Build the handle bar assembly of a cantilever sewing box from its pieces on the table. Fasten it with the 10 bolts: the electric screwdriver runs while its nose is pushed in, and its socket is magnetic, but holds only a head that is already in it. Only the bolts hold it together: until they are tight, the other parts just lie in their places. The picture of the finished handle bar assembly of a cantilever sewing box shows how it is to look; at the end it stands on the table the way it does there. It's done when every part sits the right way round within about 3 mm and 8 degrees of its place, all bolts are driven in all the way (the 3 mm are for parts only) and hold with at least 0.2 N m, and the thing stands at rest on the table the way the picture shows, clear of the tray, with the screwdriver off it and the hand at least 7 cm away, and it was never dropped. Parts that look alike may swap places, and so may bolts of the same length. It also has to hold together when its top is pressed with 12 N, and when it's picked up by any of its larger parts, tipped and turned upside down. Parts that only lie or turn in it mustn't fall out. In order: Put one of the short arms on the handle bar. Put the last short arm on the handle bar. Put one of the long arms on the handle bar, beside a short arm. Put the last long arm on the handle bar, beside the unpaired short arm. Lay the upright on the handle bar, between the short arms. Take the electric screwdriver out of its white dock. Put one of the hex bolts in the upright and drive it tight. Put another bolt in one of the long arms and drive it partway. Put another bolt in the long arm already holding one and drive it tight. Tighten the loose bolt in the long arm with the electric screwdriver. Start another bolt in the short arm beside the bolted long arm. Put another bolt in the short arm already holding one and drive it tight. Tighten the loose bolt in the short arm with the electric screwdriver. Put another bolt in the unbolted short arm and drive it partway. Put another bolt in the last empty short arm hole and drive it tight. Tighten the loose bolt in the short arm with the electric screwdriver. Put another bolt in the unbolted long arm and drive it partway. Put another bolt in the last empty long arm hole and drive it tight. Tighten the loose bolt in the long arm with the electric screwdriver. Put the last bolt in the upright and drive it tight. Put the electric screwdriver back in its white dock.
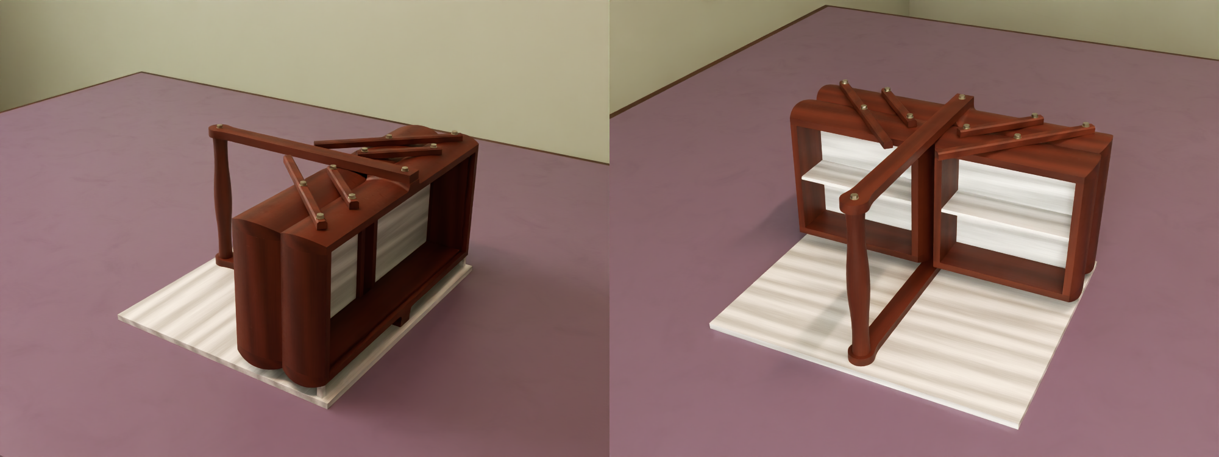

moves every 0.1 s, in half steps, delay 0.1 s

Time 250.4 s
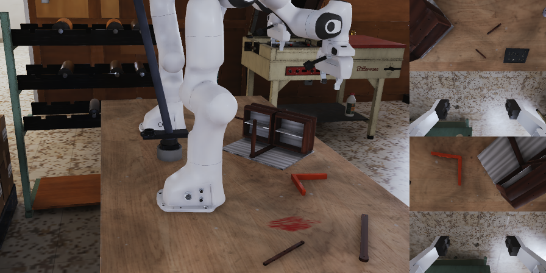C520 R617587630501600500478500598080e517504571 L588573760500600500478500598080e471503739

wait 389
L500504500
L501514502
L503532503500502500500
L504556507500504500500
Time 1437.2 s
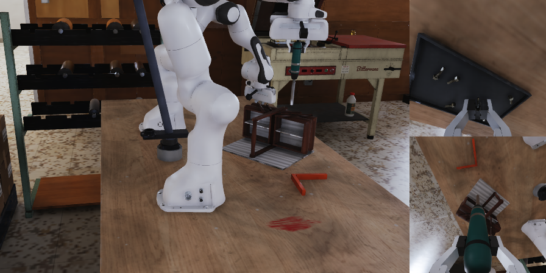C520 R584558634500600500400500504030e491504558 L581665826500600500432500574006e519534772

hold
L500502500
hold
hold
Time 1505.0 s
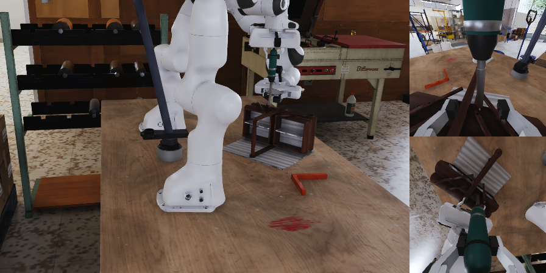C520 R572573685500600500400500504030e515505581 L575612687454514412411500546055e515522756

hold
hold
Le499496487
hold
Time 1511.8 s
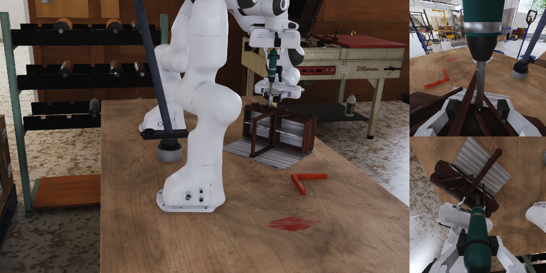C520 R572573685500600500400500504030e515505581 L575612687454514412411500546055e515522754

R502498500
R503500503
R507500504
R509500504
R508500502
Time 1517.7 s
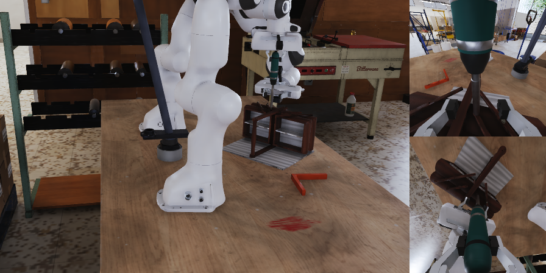C520 R575575686500600500400500504030e517506582 L575612687454514412411500546055e515522754

R500502500
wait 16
R500504500
R500508500
R500510500
R500510500
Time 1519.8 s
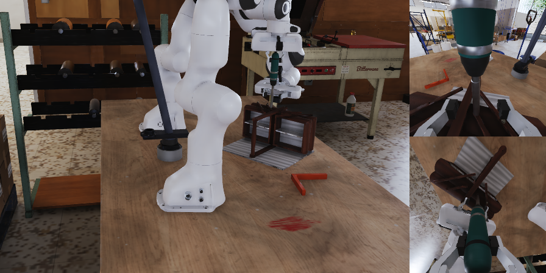C520 R575576686500600500400500504030e517506582 L575612687454514412411500546055e515522754

R500510500
R500512500
R500512500
R500512500
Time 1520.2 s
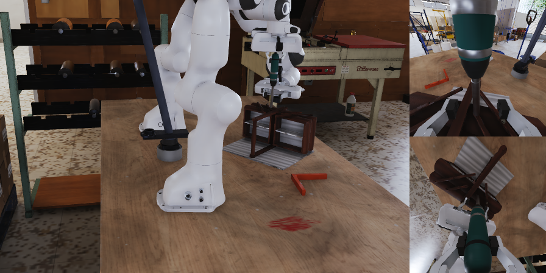C520 R575577686500600500400500504030e517506582 L575612687454514412411500546055e515522754

hold
hold
hold
hold
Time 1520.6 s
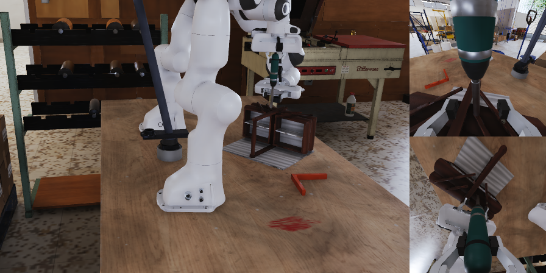C520 R575577686500600500400500504030e517506582 L575612687454514412411500546055e515522754

hold
hold
hold
hold
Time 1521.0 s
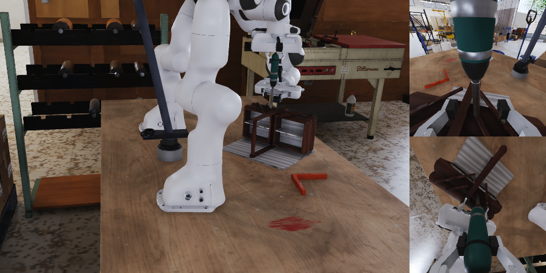C520 R575577686500600500400500504030e517506582 L575612687454514412411500546055e515522754

hold
hold
hold
hold
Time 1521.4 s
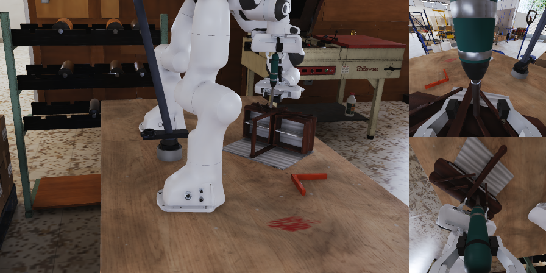C520 R575577686500600500400500504030e517506582 L575612687454514412411500546055e515522754

hold
hold
hold
hold
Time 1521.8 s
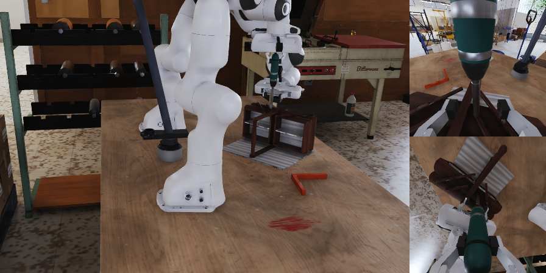C520 R575577686500600500400500504030e517506582 L575612687454514412411500546055e515522754

hold
hold
hold
hold
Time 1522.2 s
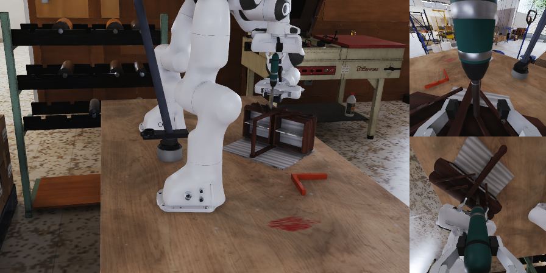C520 R575577686500600500400500504030e517506582 L575612687454514412411500546055e515522754

hold
hold
hold
hold
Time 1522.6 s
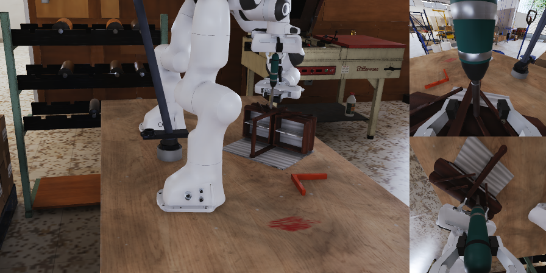C520 R575577686500600500400500504030e517506582 L575612687454514412411500546055e515522754

hold
hold
hold
hold
